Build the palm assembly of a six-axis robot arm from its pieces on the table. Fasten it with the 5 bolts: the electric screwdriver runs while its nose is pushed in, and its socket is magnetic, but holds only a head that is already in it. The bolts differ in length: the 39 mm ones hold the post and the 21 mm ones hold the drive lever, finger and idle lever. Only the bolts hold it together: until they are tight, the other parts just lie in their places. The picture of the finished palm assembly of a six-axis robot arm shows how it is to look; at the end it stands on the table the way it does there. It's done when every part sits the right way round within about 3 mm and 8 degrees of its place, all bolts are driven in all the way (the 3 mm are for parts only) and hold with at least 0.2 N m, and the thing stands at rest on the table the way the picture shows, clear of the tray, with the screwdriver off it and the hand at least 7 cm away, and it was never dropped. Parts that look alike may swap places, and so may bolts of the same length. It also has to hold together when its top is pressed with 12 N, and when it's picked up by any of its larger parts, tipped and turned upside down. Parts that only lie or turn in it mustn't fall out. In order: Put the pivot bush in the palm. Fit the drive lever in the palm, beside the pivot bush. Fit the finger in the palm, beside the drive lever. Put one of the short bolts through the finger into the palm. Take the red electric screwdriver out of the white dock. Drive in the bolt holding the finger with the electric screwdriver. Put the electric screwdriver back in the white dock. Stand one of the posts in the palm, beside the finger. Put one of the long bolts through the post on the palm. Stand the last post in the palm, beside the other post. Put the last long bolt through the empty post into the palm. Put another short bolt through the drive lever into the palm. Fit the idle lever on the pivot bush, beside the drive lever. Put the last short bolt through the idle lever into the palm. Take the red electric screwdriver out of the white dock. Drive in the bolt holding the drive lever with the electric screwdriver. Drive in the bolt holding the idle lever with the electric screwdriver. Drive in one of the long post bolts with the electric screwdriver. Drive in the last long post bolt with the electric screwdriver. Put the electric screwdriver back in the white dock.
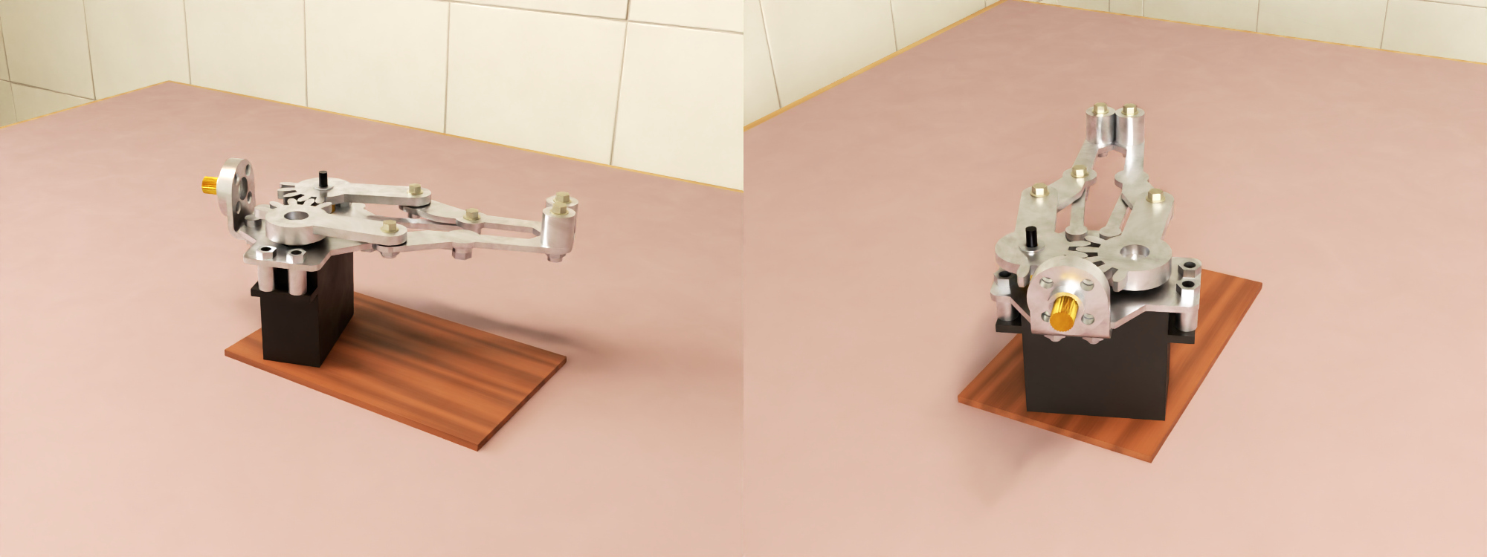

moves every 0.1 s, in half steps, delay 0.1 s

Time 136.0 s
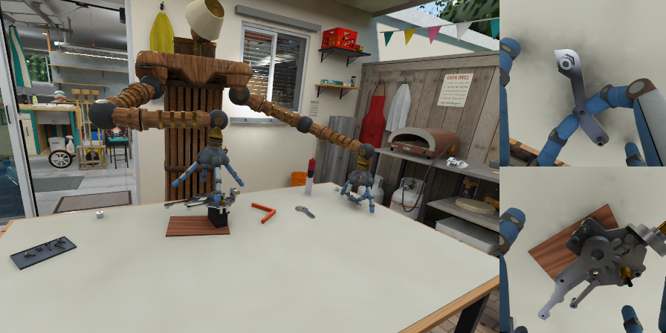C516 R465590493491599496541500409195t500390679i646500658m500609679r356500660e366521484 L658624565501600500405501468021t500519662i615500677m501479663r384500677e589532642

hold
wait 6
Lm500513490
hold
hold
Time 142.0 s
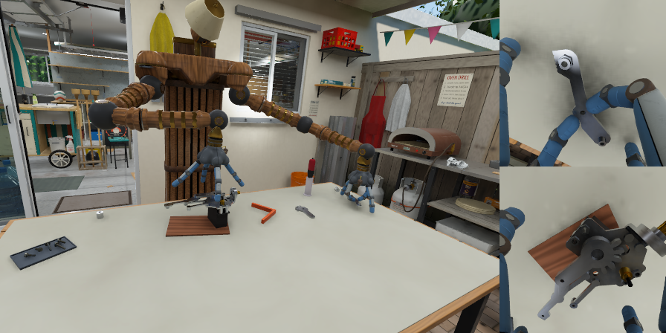C516 R465590493491599496541500409195t500390679i646500658m500609679r356500660e366521484 L658624565501600500405501468021t500520663i615500677m500479662r384500677e589532642

Lt500494496
hold
hold
hold
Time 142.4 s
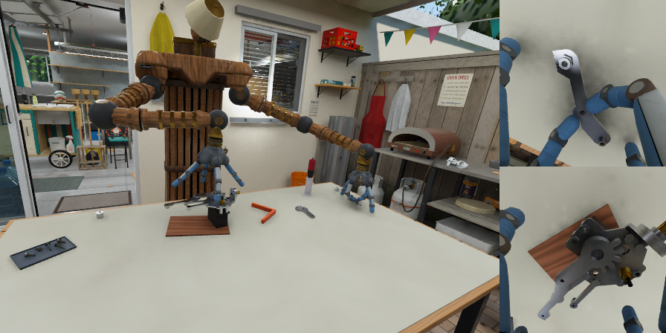C516 R465590493491599496541500409195t500390679i646500658m500609679r356500660e366521484 L658624565501600500405501468021t500520663i615500677m500479662r384500677e589532642

hold
hold
Lm500512492
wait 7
Lm501512491
hold
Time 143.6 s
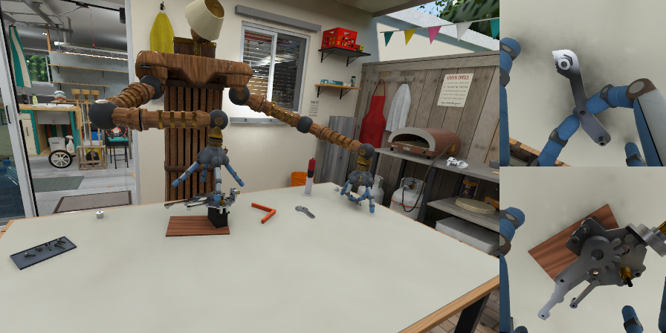C516 R465590493491599496541500409195t500390679i646500658m500609679r356500660e366521484 L658624565501600500405501468021t500520663i615500677m500479663r384500677e589532642

hold
hold
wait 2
Lm501511492
hold
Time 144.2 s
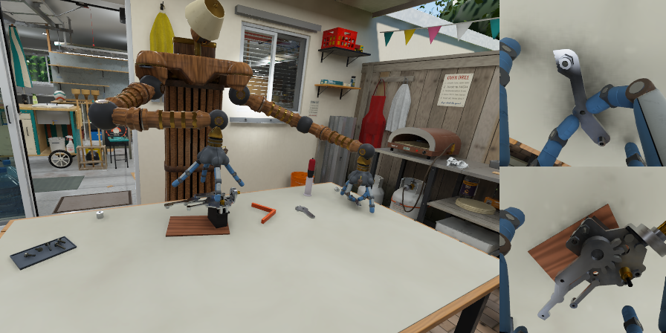C516 R465590493491599496541500409195t500390679i646500658m500609679r356500660e366521484 L658624565501600500405501468021t500520663i615500677m500479663r384500677e589532642

hold
hold
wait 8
Lm500511492
hold
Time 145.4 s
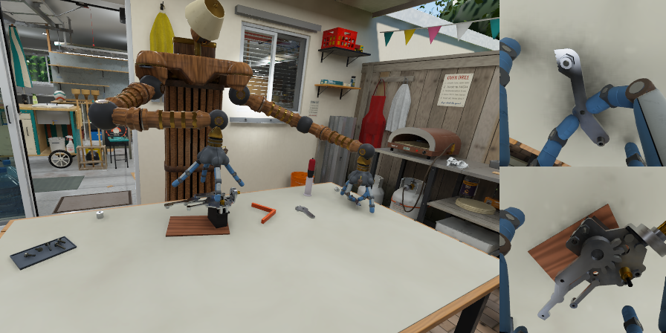C516 R465590493491599496541500409195t500390679i646500658m500609679r356500660e366521484 L658624565501600500405501468021t500520663i615500677m501479663r384500677e589532642

hold
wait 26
Rt500502500r498500498 L496496501
R499488502t500507500m500494500 L496486501
R500472502t500512500m500489500 L499468502
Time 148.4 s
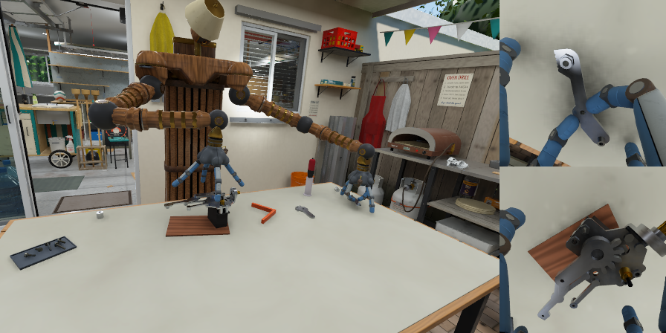C516 R465590493491599496541500409195t500391679i646500658m500609679r357500660e366521484 L657624565501600500405501468021t500520663i615500677m500479663r384500677e589532642

R509458504502502491500t500511500m500489499r497500497 L499442502499498504500
R520450507507502478500t500502501m500498501 L496420501497496511500e513464495
R527444510514504466500t500509502i497500502m500484503r499500499e458518506 L489406499496494516500
R534442512519506454500t500522503i494500505m500467503r503500502 L477400491496494517500
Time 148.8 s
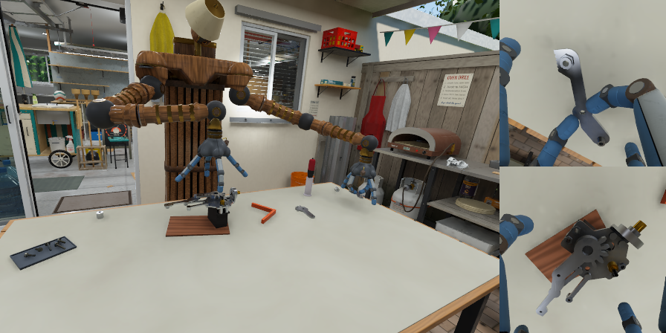C516 R469580494502600499540499408178t500401680i645500658m500599680r358500661e364521484 L657611565496600499406496466021t500520663i615500677m500479663r384500677e590527643

R538442511522506447500t500529501i492500506m500456500r506500505 L459404486495494522500
R536444512523506445500t500524498i492500506m500465496r507500505e441574536 L441412480494492524500r501500500
R534448512525506444500t500482497i506500495m500527497r493500494 L428428475494492526500
R534450512525506442500m500539498r493500494 L418442471495492528500e501496489
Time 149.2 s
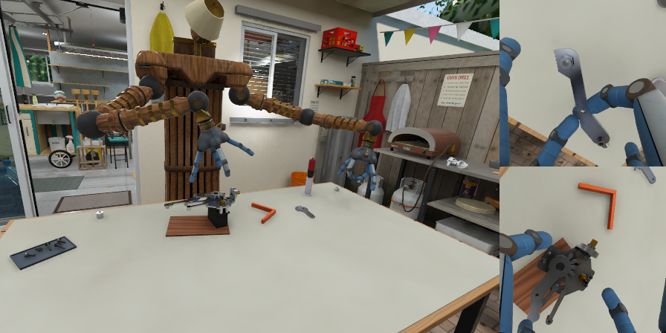C516 R478567497540591515535500406103t500432681i637500665m500555680r366500668e351532489 L647591561481598494410480461021t500520663i615500677m500479663r385500677e592520645

R533454510525506442500r489500491 L414456468495492530500
R533454510527506444500e481604563 L412462469497492530500
R536454512527504444500t500497500 L412470469497492530500e497518488
R538452511527504444500t500499500 L416468470495492530500
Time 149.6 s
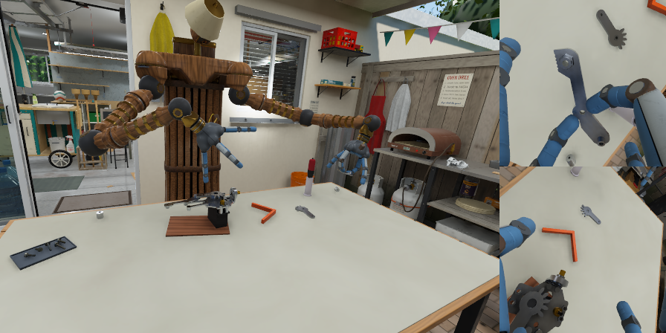C516 R487556500573563528532505405170t500405679i646500658m500595679r354500658e343553502 L628582554462592489419461457021t500520663i615500677m500479663r385500677e592521645

R540452512527504446500 L418468471495492530500
R545454515528502448500 L416472470497492530500e494526485
R548458517523502453500 L417470467497494530500e499506490
R550468516519502462500 L419470467498494532500e502500491
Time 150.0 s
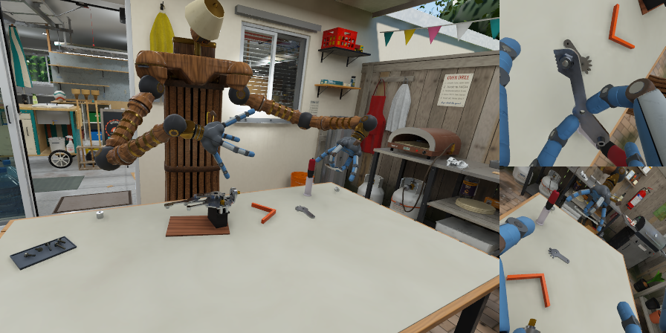C516 R497544503590524535533511406171t500404679i646500658m500595679r354500658e348573517 L609575546445582484431444453021t500519663i615500677m500479663r385500677e590526645

R544480518512500474500 L420470471498492532500
R537492517505500486500 L416470472498494532500e492528492
R524498513 L416468472498494532500
L416468472497494530500
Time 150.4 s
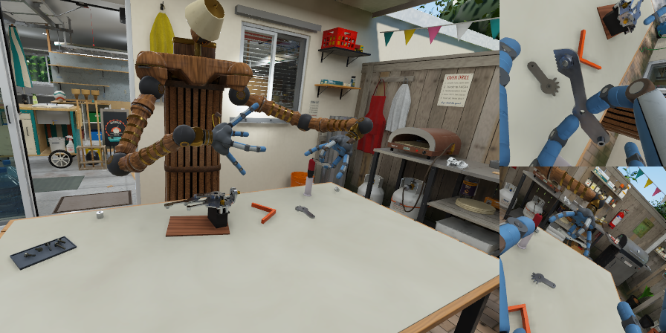C516 R507540506593508537535513407171t500404679i646500658m500595679r354500658e357581523 L592568539429568480447430451021t500519663i615500677m500479663r385500677e590528645

L414470470497494530500
L416470470498496532500e486538485
L416470470500496531500
L414470468499496529500
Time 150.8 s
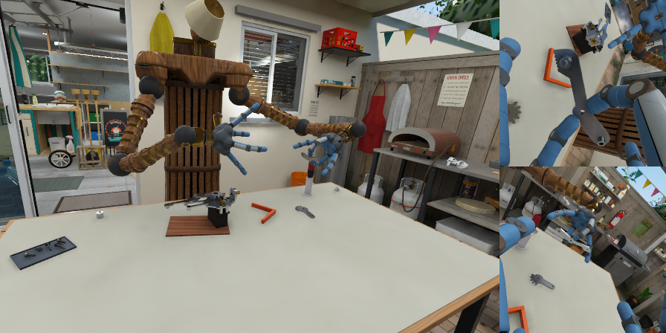C516 R507540506593507536535513407171t500404679i646500658m500595679r354500658e358581523 L576562533419553476463421451021t500519663i615500677m500479663r385500677e587536644

L410468469499496529500
L406466470500496531500
L405466468499496529500
L405466466499498527500
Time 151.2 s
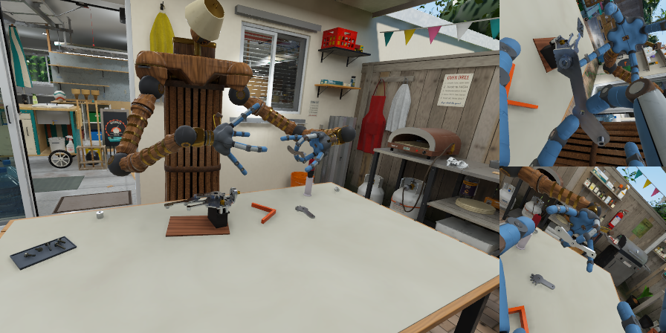C516 R507540506593507536535513407171t500404679i646500658m500595679r354500658e358581523 L553553525409532473485415449021t500519663i615500677m500479663r385500677e582546641

L405466466501498527500
L405464466500498525500
L407468468500498523500
L414476470501498518500
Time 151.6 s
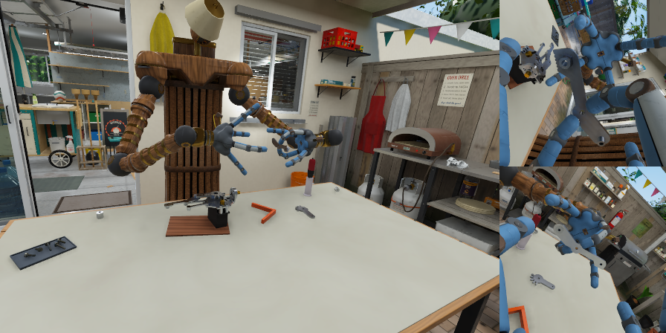C516 R507540506593507536535513407171t500404679i646500658m500595679r354500658e358581523 L533545517405515473501414449021t500519663i615500677m500479663r385500677e577556637

L428484477499498513500
L447492485
L469498493e496504493
hold
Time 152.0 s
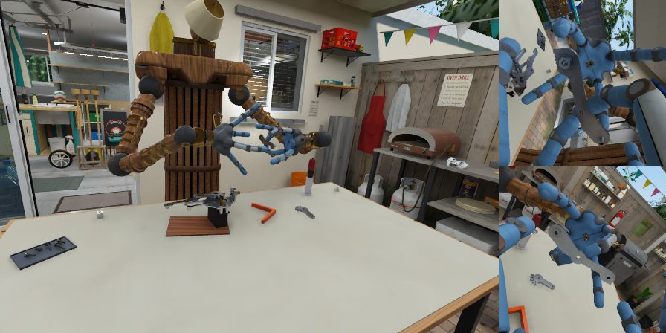C516 R507540506593507536535513407171t500404679i646500658m500595679r354500658e358581523 L519542512404508472508414449021t500519663i615500677m500479663r385500677e572563633

L496498501500500502500
hold
hold
hold
hold
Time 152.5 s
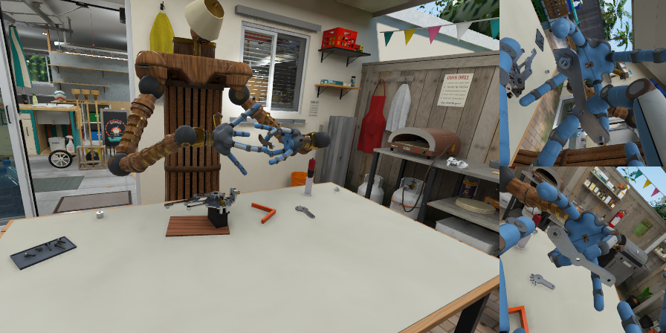C516 R507540506593507536535513407171t500404679i646500658m500595679r354500658e358581523 L519542512404507472509415449021t500519663i615500677m500479663r385500677e572563633

L499498502
hold
Lm499511493
hold
hold
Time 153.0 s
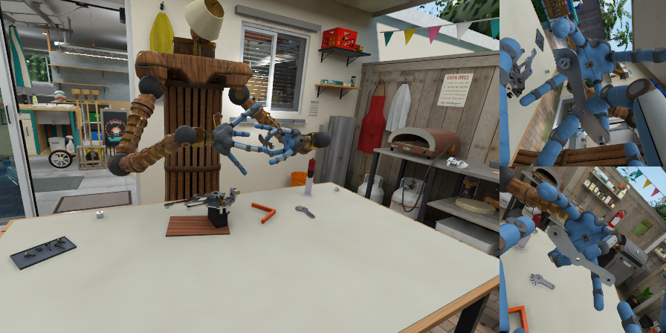C516 R507540506593507536535513407171t500404679i646500658m500595679r354500658e358581523 L519542512404507472509415449021t500519663i615500677m500479663r385500677e572563633

Lm500511492
Lt500494496m501511492
hold
R499498502
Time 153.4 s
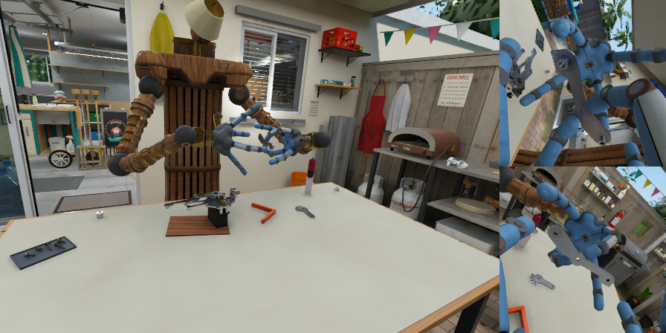C516 R507540506593507536535513407171t500404679i646500658m500595679r354500658e358581523 L519542512404507472509415449021t500519663i615500677m500479663r385500677e572563633

R510500508501502498500
R523502511503502495500
R526500512505502495500
R523500511503504495500
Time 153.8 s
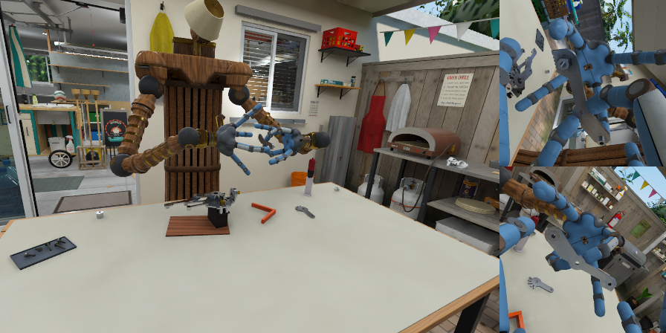C516 R511540507593505535535514407171t500404679i646500658m500595679r354500658e360582524 L519542512404507472509415449021t500519663i615500677m500479663r385500677e572563633

R519500510e512500499
R517498508
R512498507
R510498506
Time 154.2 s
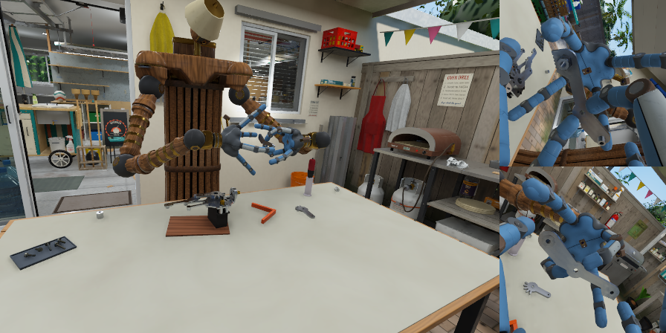C516 R516540509594503534534514407171t500404679i646500658m500595679r354500658e363582524 L519542512404507472509415449021t500519663i615500677m500479663r385500677e572563633

R507498504
R503498505
hold
hold
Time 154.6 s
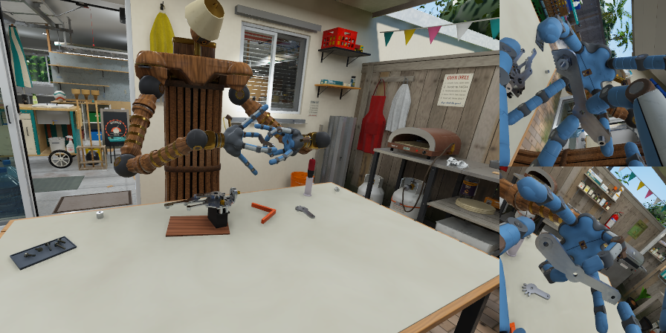C516 R518540510594503534533514407171t500404679i646500658m500595679r354500658e364582524 L519542512404507472509415449021t500519663i615500677m500479663r385500677e572563633

Rt500504500m500497500
R498498500t500509500m500492500
Rt500512500m500488500
Rm500488500
Rt500495500m500488500
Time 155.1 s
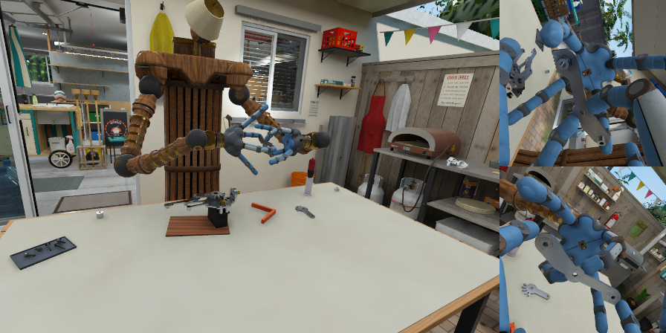C516 R518540510594503534533514407156t500412679i646500658m500588679r354500658e364582524 L519542512404507472509415449021t500519663i615500677m500479663r385500677e572563633

Rt500497500i499500501m500496500
R497498503502500500500t500503501i496500504m500491501r503500503
Rt500509501i493500506m500485501r508500507
Rt500509501i491500507m500484501r509500508
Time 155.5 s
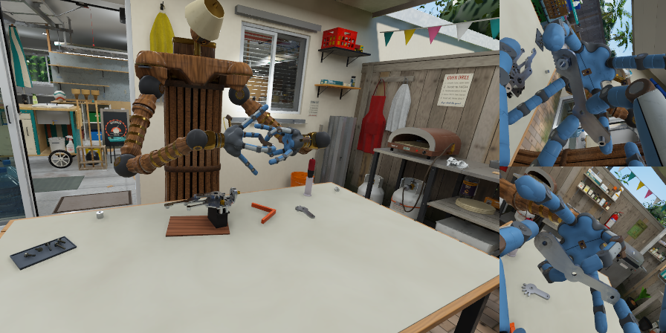C516 R518540509594503534533514407154t500411679i645500658m500585679r354500658e364582524 L519542512404507472509415449020t500519662i615500677m500479663r385500677e572563633

Rt500511500i490500507m500480500r509500507
Rt500511500i494500505r509500506
Ri498500501r508500505 Lm501512491
Ri501500500r508500505
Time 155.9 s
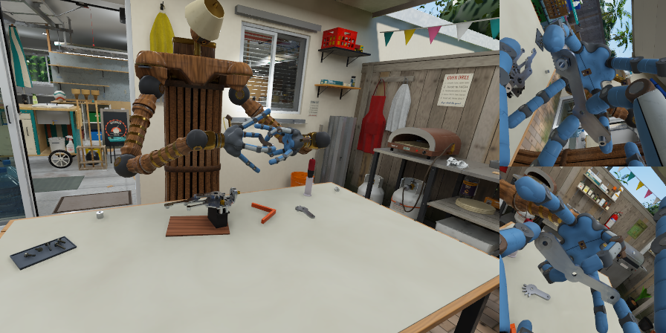C516 R518540510594503534533515407151t500413679i629500671m500584679r366500667e364582524 L519542512404507472509415449020t500519662i615500677m500479663r385500677e572563633

Ri499500501r508500505
Ri497500502r508500505
Ri499500501r506500503
hold
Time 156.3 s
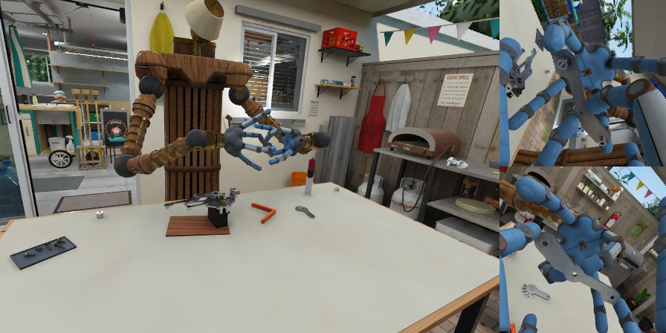C516 R518540510594503534533515407151t500413679i629500671m500584679r376500673e364582524 L519542512404507472509415449020t500519662i615500677m500479663r385500677e572563633

Rr503500501
Rr504500501
Rr504500502
Rr503500501
hold
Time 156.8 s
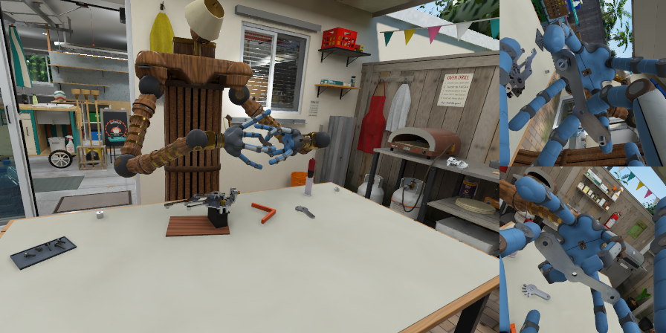C516 R518540510594503534533515407151t500413679i628500672m500584679r382500676e364582524 L519542512404507472509415449020t500519662i615500677m500479663r385500677e572563633

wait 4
Lt500495497
hold
hold
hold
